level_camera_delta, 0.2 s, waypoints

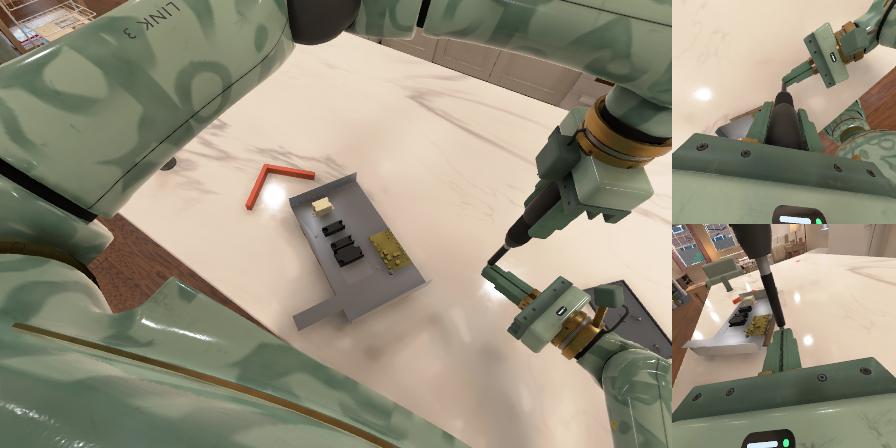R 263 487 208, -57 23 79, 81 0 58, 2. L 257 327 218, -1 100 1, -19 0 -98, 34. Base. Head 28 58. Camera 600, 0 85 53, 100 0 0

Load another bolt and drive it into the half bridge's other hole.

R500500500500500500498 L499501499500499500490 B500500500 E500500
